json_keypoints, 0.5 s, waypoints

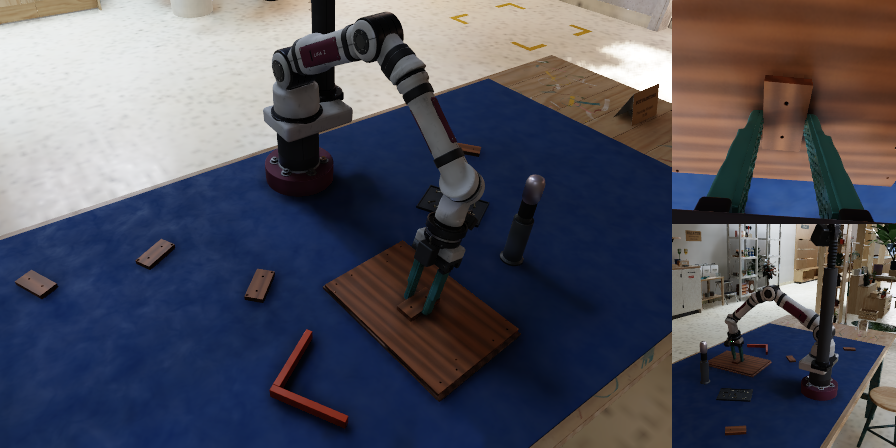R 498 -38 31, 3 -25 -97, 100 8 1, 36. Camera 923 -510 741, -63 42 -65, 55 83 1
{"arm": {"points": [494.8, -7.8, 147.0, 470.5, -40.4, 30.8, 525.9, -35.8, 31.2]}}

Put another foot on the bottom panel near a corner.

{"arm": {"points": [494.5, -7.8, 148.6, 462.1, -41.2, 32.3, 533.4, -35.2, 32.7]}}
